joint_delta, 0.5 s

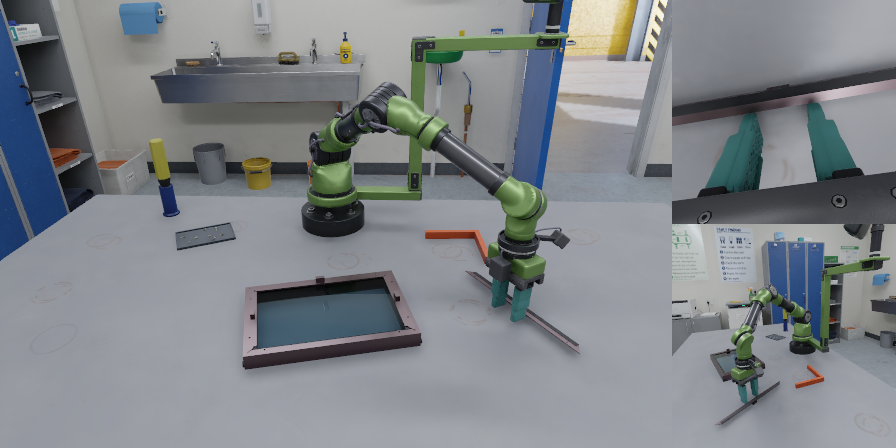R joints -29 57 31 70 -49 72 99, 374 390 19, 0 0 -100, 84 55 0, 40. Camera 1145 189 581, -88 -14 -45, -14 99 -4

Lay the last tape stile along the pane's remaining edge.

R480507498484500508509500
